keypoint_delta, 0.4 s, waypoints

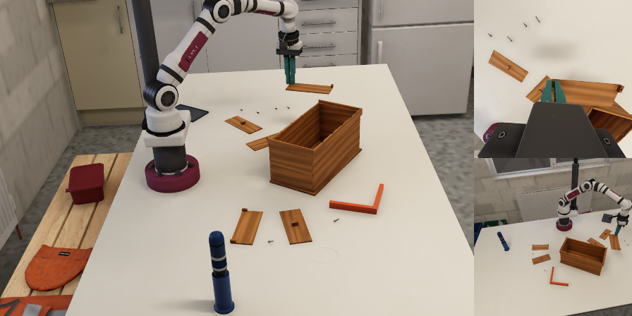R 124 793 1920, 0 100 1, 93 0 -38, 5. Camera 975, -4 49 87, 100 8 0

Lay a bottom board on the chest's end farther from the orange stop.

R547483418506501498495501496
